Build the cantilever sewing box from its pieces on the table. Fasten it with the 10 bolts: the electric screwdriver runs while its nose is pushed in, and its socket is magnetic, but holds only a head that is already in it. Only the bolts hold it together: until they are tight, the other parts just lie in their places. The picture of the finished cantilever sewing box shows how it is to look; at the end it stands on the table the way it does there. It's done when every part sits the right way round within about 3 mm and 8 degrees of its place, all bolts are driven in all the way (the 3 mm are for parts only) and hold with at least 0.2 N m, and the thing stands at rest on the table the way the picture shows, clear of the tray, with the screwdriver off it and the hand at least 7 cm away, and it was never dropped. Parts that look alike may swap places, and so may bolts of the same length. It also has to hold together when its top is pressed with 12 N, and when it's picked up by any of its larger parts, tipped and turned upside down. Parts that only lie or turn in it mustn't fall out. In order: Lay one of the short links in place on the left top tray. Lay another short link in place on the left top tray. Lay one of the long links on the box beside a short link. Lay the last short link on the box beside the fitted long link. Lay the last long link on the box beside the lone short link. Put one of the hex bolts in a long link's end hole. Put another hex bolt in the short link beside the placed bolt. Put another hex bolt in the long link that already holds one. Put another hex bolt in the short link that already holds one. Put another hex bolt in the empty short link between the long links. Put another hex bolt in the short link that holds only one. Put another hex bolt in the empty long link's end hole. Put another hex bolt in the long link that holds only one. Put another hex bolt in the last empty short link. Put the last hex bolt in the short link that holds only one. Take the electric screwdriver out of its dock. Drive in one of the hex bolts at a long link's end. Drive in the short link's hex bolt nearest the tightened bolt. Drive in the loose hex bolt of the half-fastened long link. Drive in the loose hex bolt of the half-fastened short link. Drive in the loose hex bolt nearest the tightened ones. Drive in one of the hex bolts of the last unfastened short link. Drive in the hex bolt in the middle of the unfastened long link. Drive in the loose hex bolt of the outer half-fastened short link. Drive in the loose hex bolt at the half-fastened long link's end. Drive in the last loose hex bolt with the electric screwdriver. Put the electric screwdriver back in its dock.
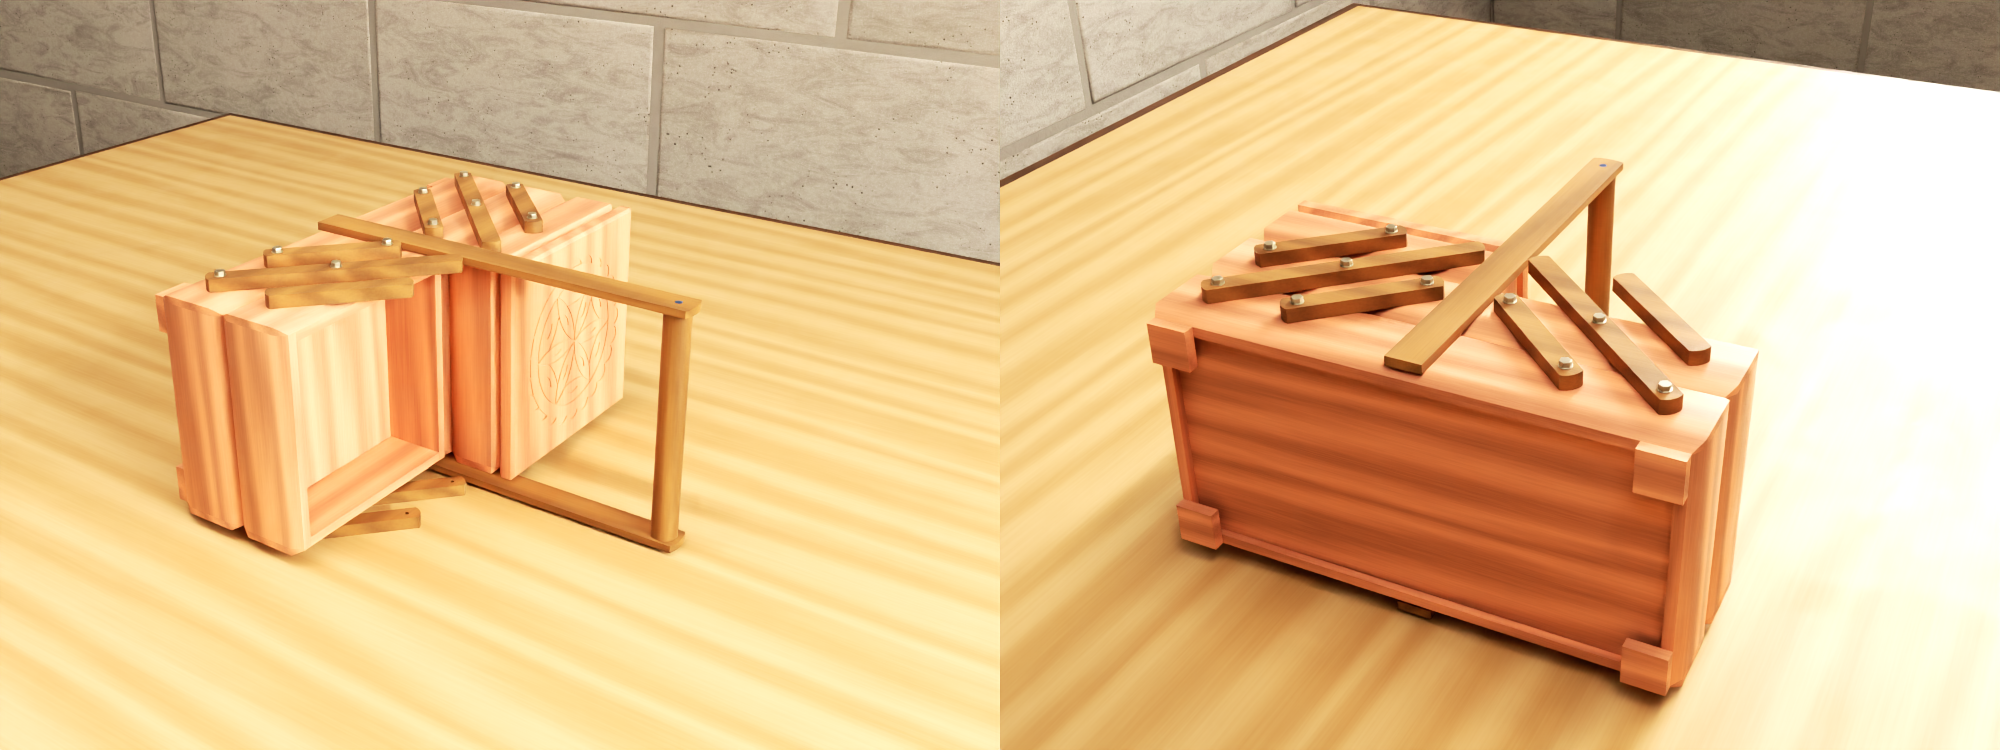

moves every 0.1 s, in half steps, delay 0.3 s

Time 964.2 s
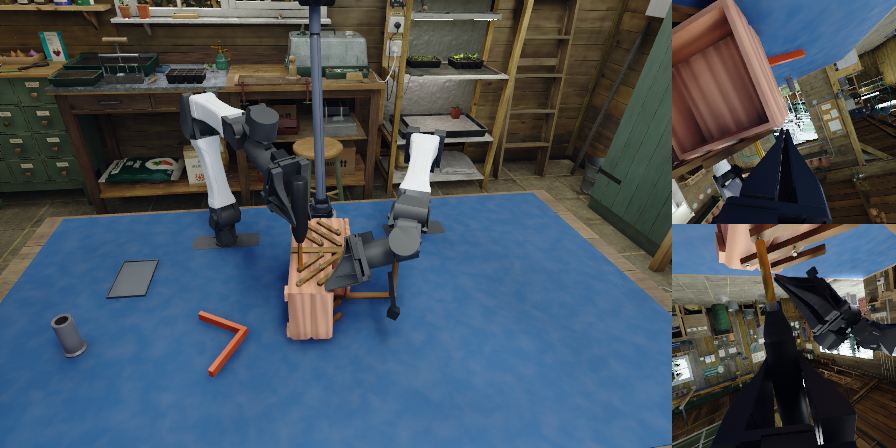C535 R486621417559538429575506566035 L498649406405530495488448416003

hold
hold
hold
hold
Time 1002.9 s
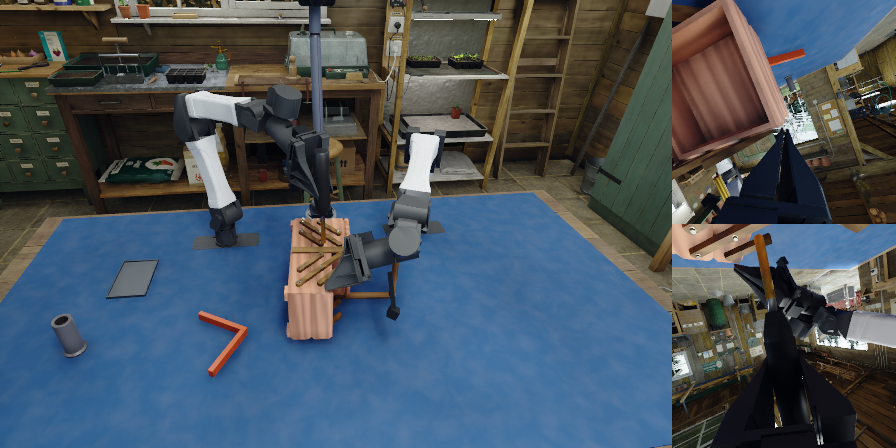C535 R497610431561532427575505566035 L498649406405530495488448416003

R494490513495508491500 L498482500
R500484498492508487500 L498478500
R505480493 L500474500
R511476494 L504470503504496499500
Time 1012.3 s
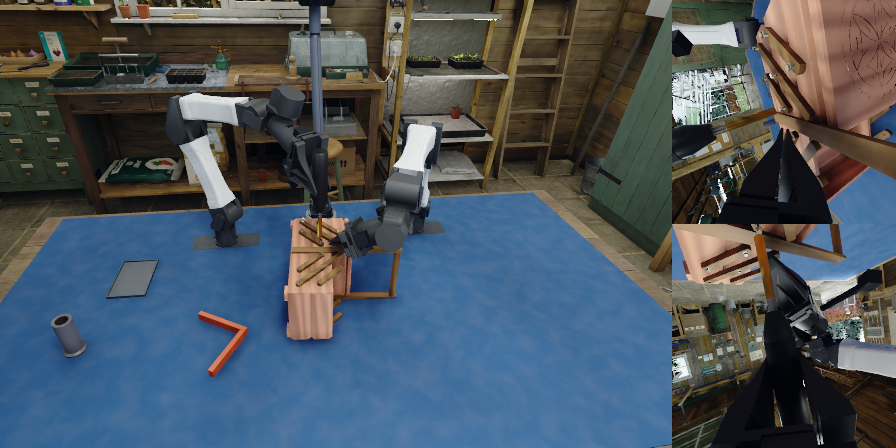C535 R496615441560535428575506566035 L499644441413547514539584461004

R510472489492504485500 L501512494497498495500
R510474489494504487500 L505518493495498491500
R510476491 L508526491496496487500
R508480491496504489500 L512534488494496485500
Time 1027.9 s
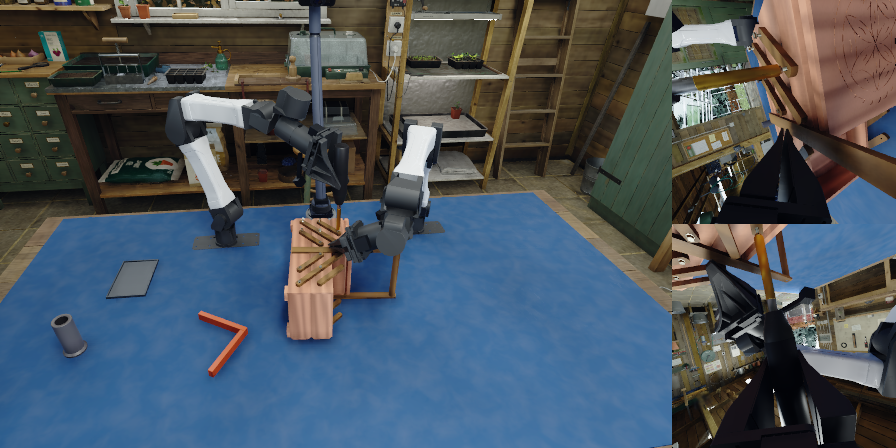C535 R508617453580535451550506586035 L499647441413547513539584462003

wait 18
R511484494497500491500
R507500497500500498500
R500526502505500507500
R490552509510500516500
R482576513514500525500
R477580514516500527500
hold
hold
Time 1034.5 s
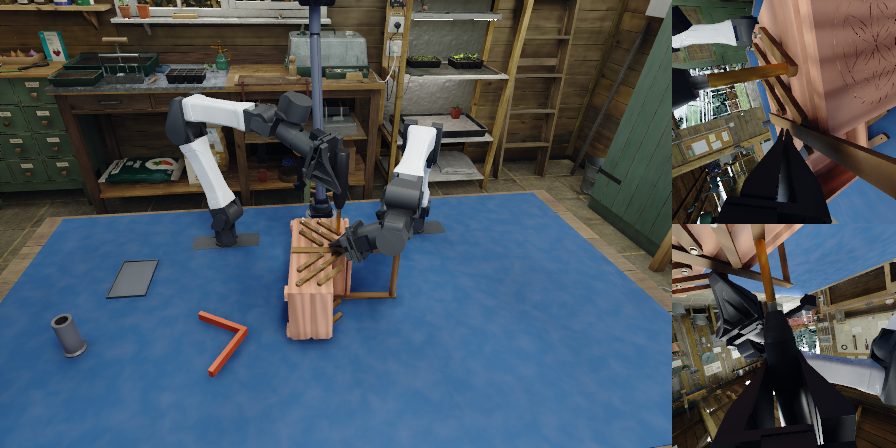C535 R508621453579537451550507586035 L499647441413547513539584462003

hold
hold
hold
hold
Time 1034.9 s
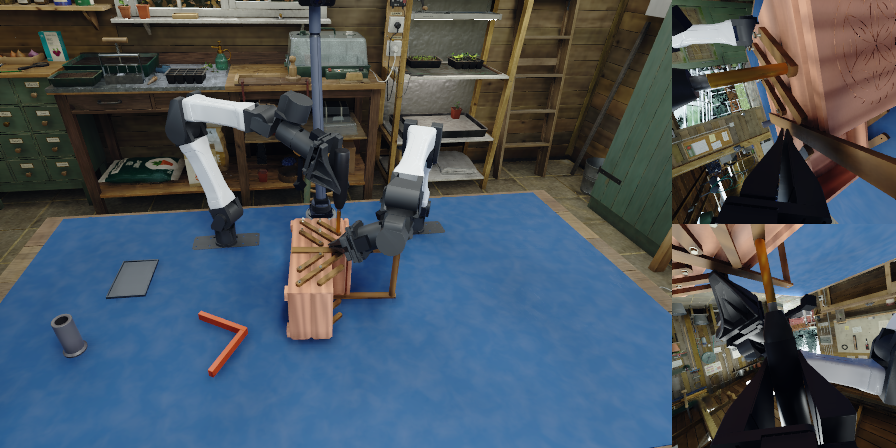C535 R508621453579537451550507586035 L499647441413547513539584462003

hold
hold
hold
hold
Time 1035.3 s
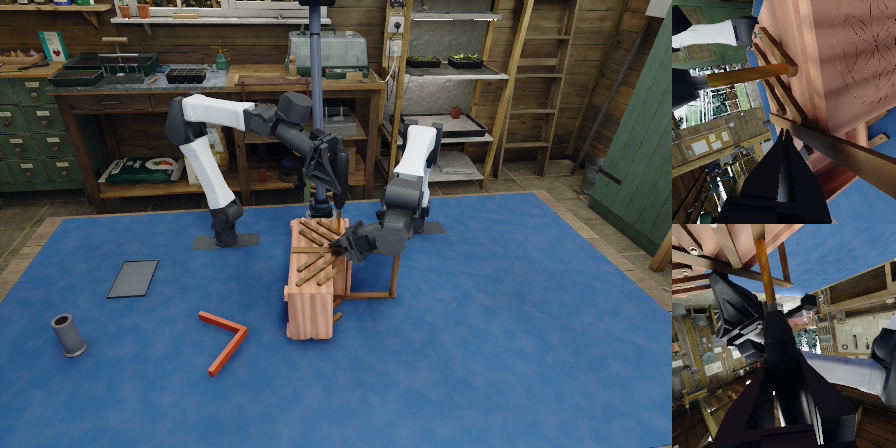C535 R508621453579537451550507586035 L499647441413547513539584462003

hold
hold
hold
hold
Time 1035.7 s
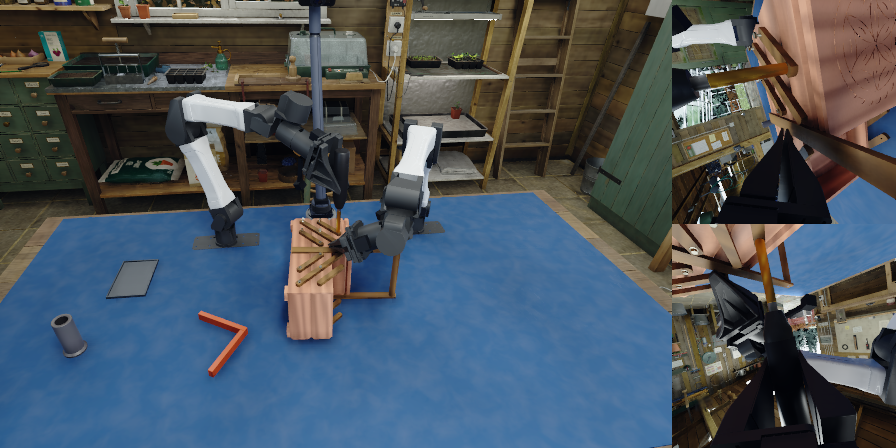C535 R508621453579537451550507586035 L499647441413547513539584462003

R480548513511498520500
R491520507507500507500
R502488500501500496500
R509460497494500487500
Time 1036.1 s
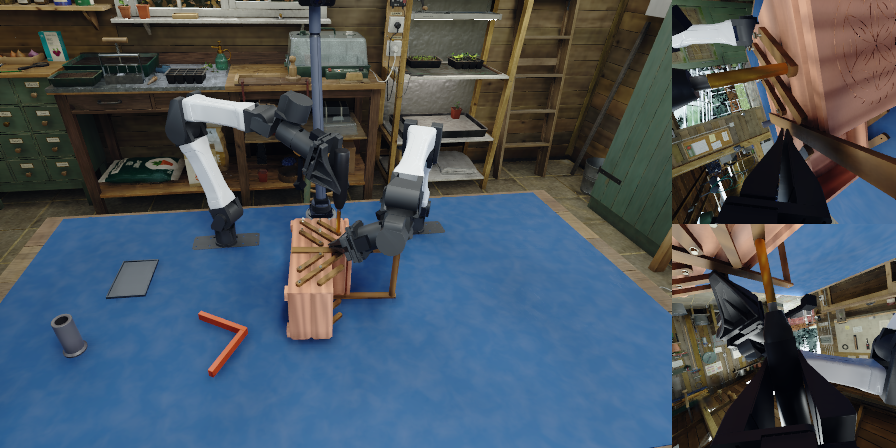C535 R508621453579537451551507586035 L499647441413547513539584462003

R515440494491500480500
R515436492489500480500
R516432490489500480500
R516432490
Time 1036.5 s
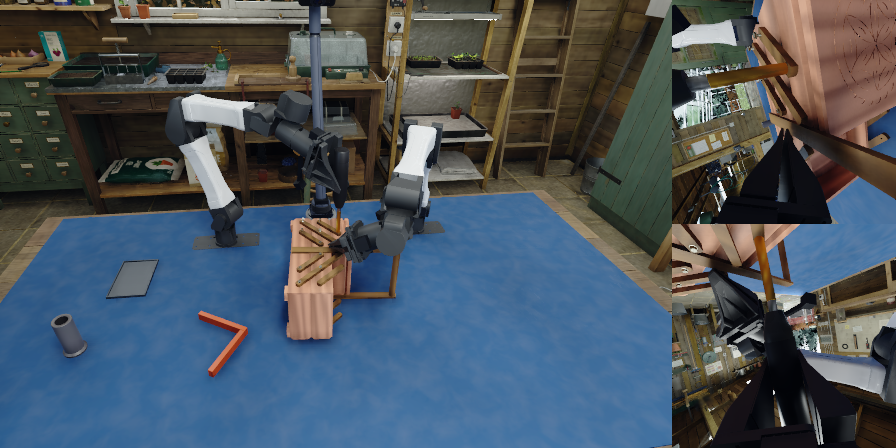C535 R508620453579536451551506586035 L499647441413547513539584462003

R514440490
hold
R507454495494498489500
R499448496
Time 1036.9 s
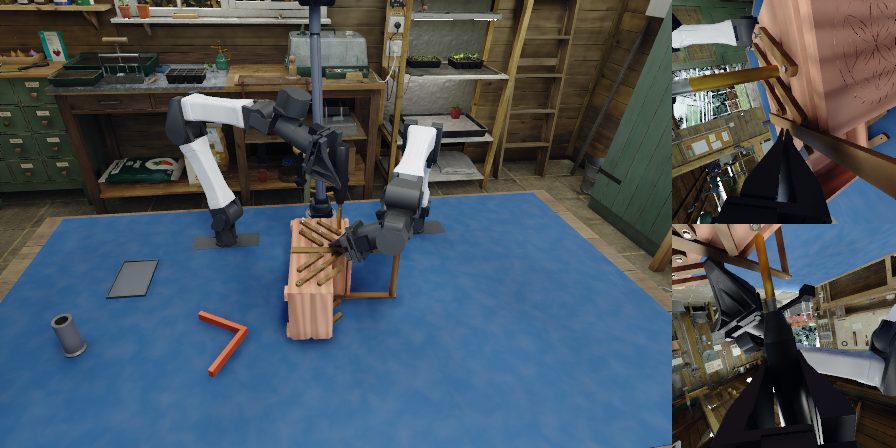C535 R508616453580534450551506586035 L499647441413547513539584462003

R486444498
R464456500495498493500
R447474503497498495500
R442488505
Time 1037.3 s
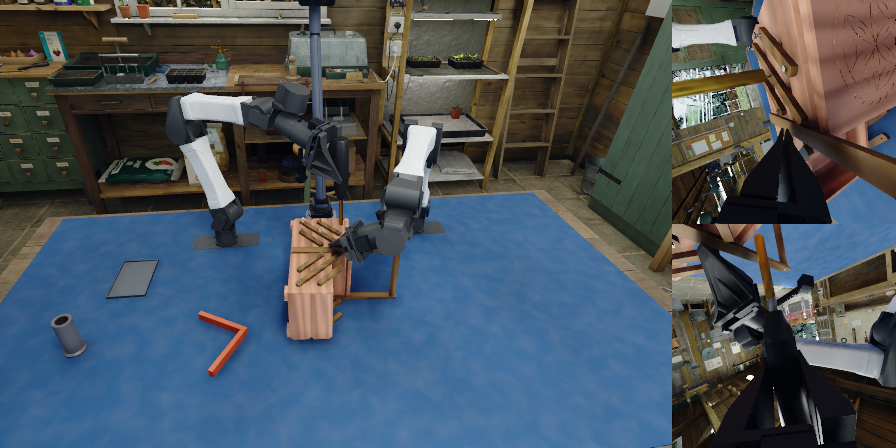C535 R508613452580532450551505586035 L499647441413547513539584462003

R457496505
R479494503495498493500
R498484500494496489500
R509480495
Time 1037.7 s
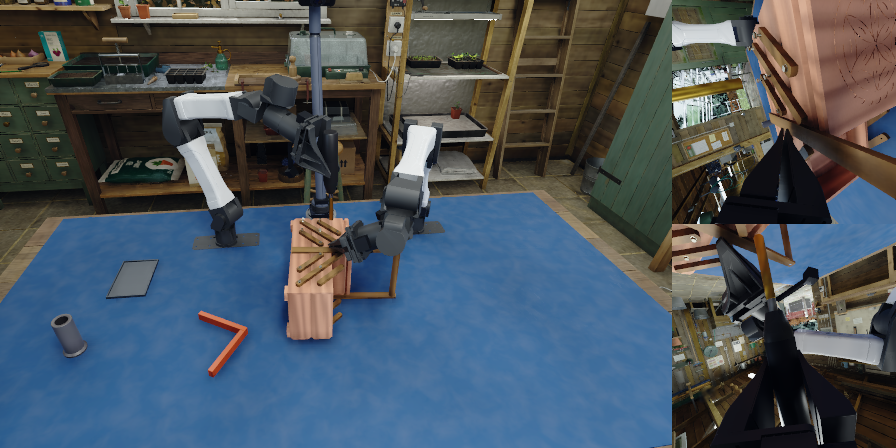C535 R502609452580531449552505585035 L499647441413547513539584462003

R512478492
R512474490
R512468490
hold
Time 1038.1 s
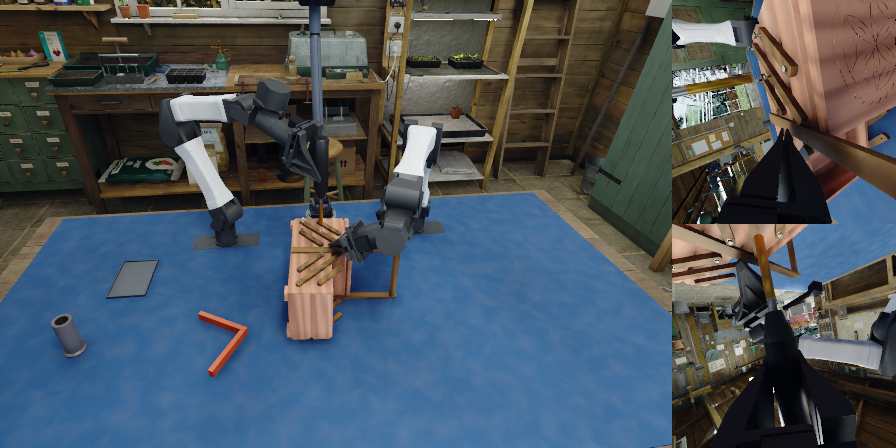C535 R496613453579535450552505585035 L499647441413547513539584462003

R515458492487498482500
R517458493
hold
hold
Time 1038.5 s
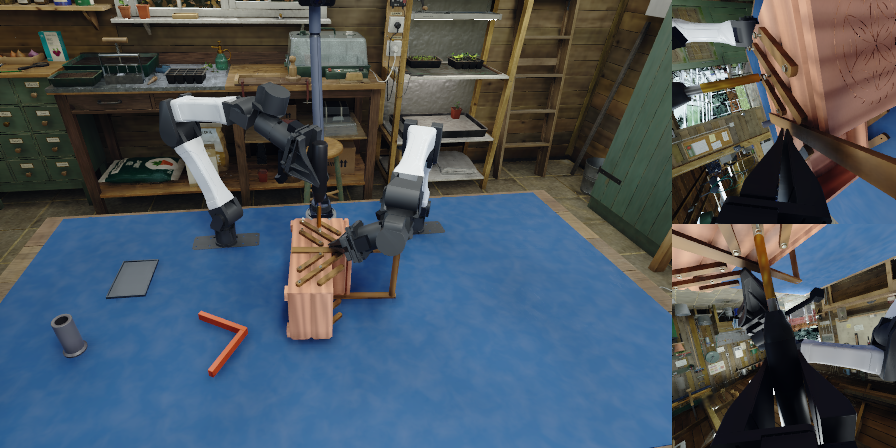C535 R495615452579536450552505585035 L499647441413547513539584462003

hold
hold
hold
hold
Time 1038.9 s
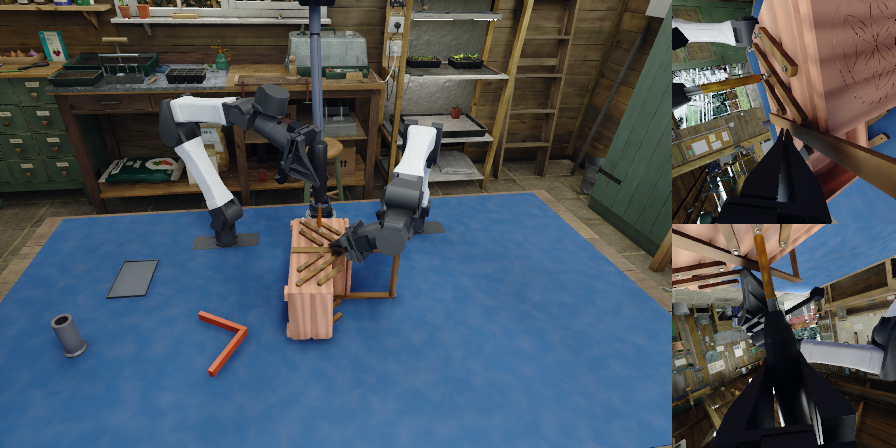C535 R496615453579535450551505586035 L499647441413547513539584462003

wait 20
R516462490
R518466491
R518468491
R518470491
R516466490
R516464490
R513468492490500486500
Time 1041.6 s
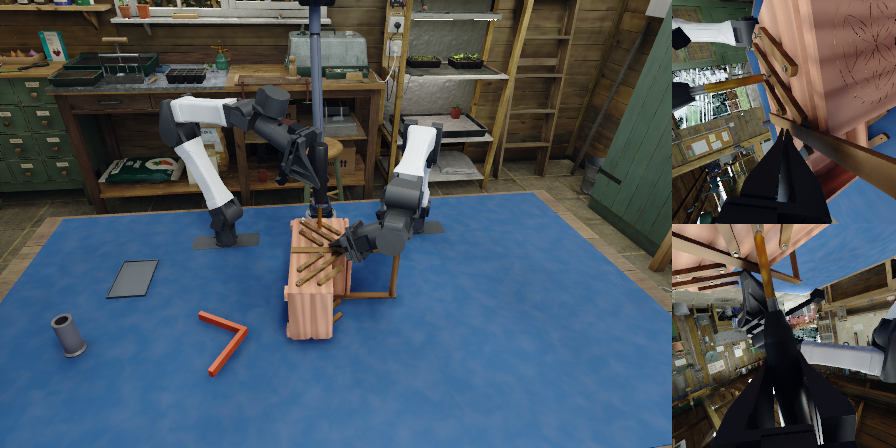C535 R496617453579535451551505586035 L499647441413547513539584462003

R513474492492500488500
R511478494
R511480494493500491500
R511484494495500491500
R511486494497500493500
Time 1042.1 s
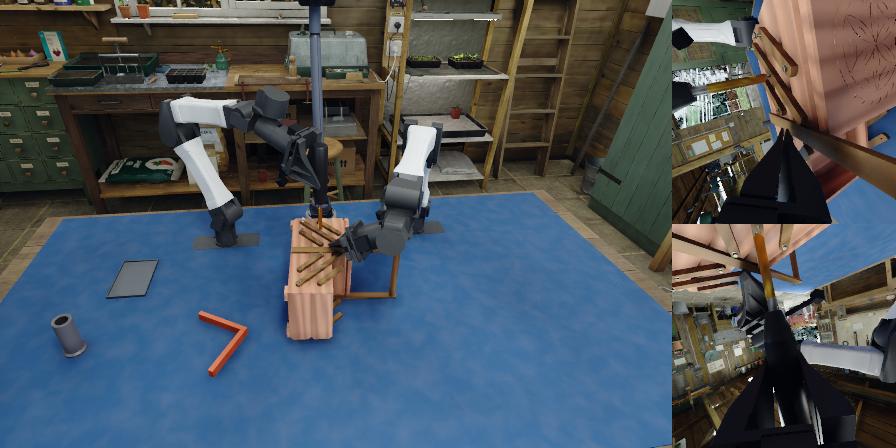C535 R496617453580534450551505586035 L499647441413547513539584462003

hold
R511486494
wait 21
R511486496
R504504499500500500500
R497528504505500507500
R488556508512500516500
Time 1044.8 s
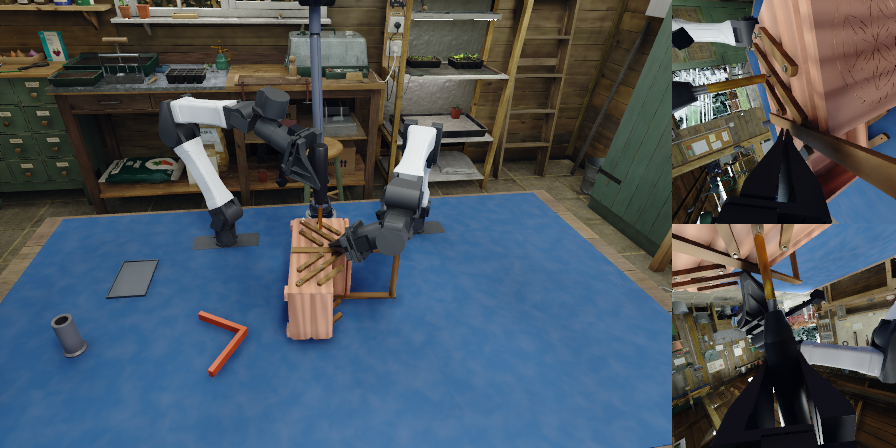C535 R496617452580535450551505586035 L499647441413547513539584462003

R478578513516500525500
R475580516518500525500
hold
hold
hold
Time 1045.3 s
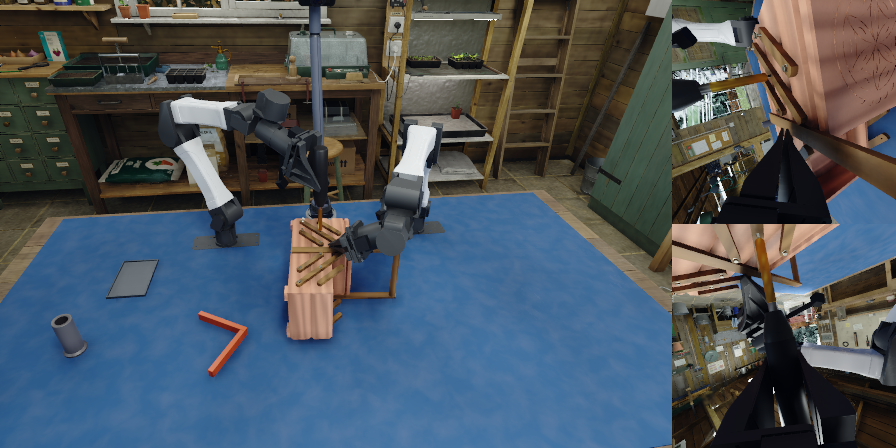C535 R496620452579536451551506586035 L499647441413547513539584462003

hold
hold
R477564516
hold
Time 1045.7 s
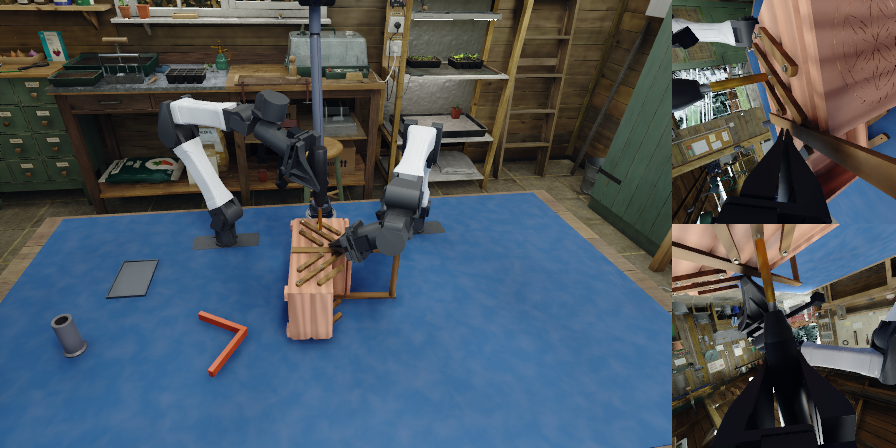C535 R496620452579536450551505586035 L499647441413547513539584462003

hold
hold
hold
hold
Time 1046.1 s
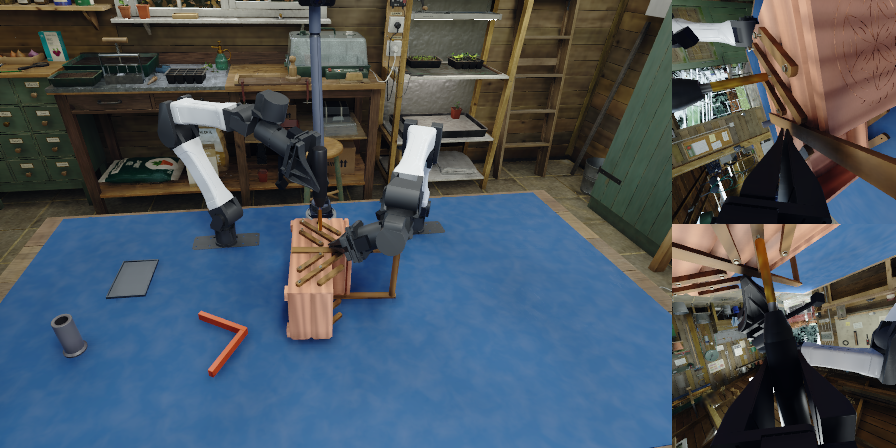C535 R496621452579536451551505586035 L499647441413547513539584462003

hold
R477562516516500525500
hold
hold
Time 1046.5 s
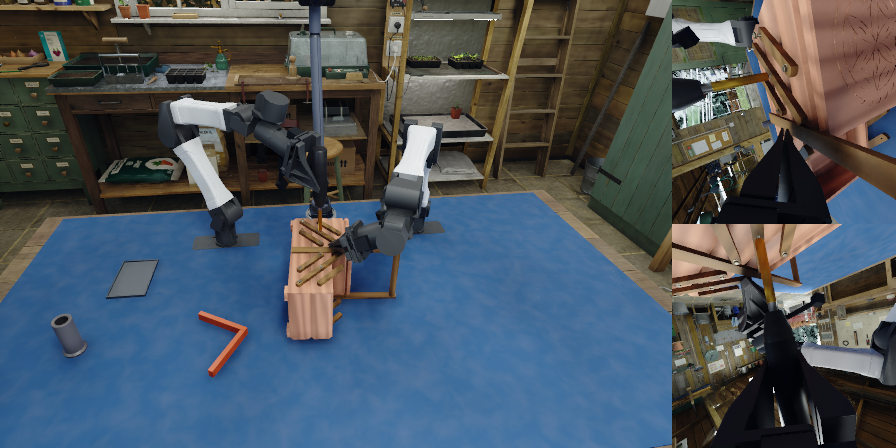C535 R496621452579536451551505586035 L499647441413547513539584462003

hold
hold
hold
hold
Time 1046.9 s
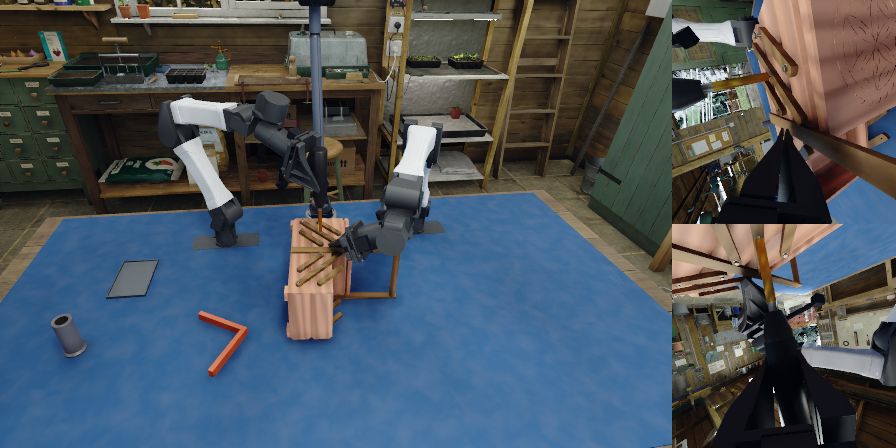C535 R496621452579537451551505586035 L499647441413547513539584462003

hold
hold
hold
hold
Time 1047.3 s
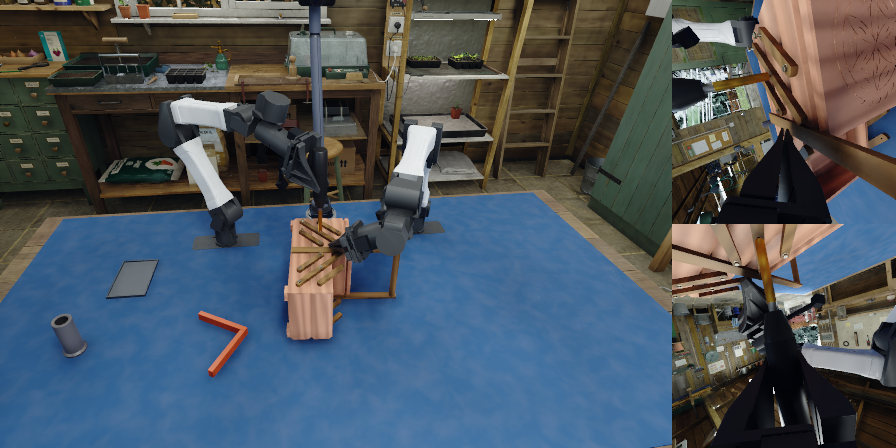C535 R496621452579537451551505586035 L499647441413547513539584462003

hold
hold
hold
hold
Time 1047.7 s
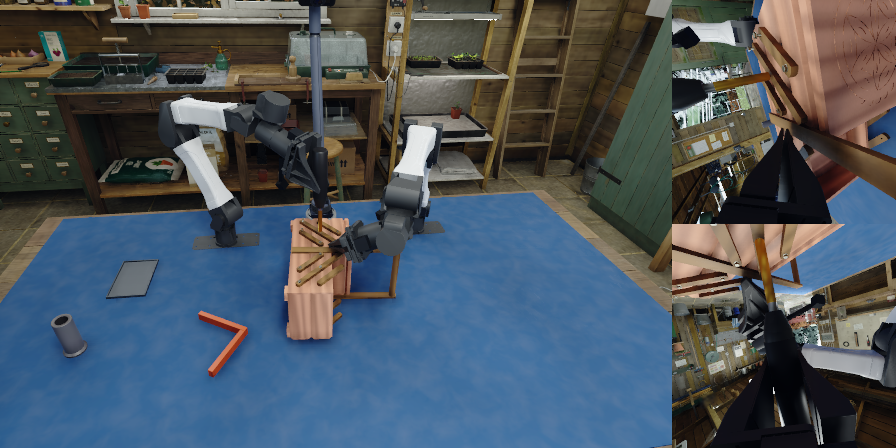C535 R496621452579537451551505586035 L499647441413547513539584462003

hold
hold
hold
hold
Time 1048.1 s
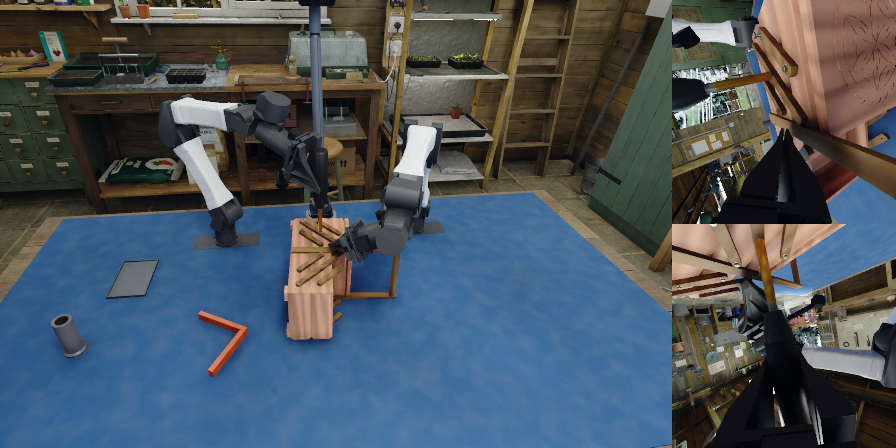C535 R496621452579537451551505586035 L499647441413547513539584462003

hold
hold
hold
hold
